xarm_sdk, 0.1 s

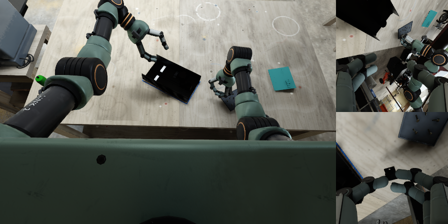R 500 -243 91, -17 11 -98, -70 -72 4, 6, tips 0 -14 130, 12 13 131, -12 4 129. L 591 42 279, -29 -70 -66, 28 -72 64, 53, tips 0 36 145, 12 -35 146, -12 -34 146. Base. Camera 111 -1 830, 36 1 -93, 1 -100 0
right.set_servo_cartesian([500.5, -242.6, 90.6, 177.7, 11.8, -44.6])
right.set_gripper_position(42)
right.move_thumb(0.0, -14.5, 130.1)
right.move_index(11.5, 13.4, 131.4)
right.move_middle(-11.5, 4.5, 129.2)
left.set_servo_cartesian([591.0, 42.0, 279.5, 135.8, 23.9, -0.1])
left.set_gripper_position(360)
left.move_thumb(0.0, 35.9, 145.1)
left.move_index(11.5, -34.8, 146.3)
left.move_middle(-11.5, -34.5, 146.3)
base.move(0.0, 0.0, 0.0)

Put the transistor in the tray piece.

right.set_servo_cartesian([500.6, -241.7, 90.8, 177.6, 11.8, -44.6])
right.set_gripper_position(0)
right.move_thumb(0.0, -11.5, 127.9)
right.move_index(11.5, 7.5, 128.5)
right.move_middle(-11.5, 4.7, 129.2)
left.set_servo_cartesian([591.1, 42.9, 279.3, 135.8, 23.9, -0.1])
left.set_gripper_position(361)
left.move_thumb(0.0, 36.1, 145.1)
left.move_index(11.5, -35.2, 146.4)
left.move_middle(-11.5, -35.1, 146.4)
base.move(11.6, 58.2, 0.2)
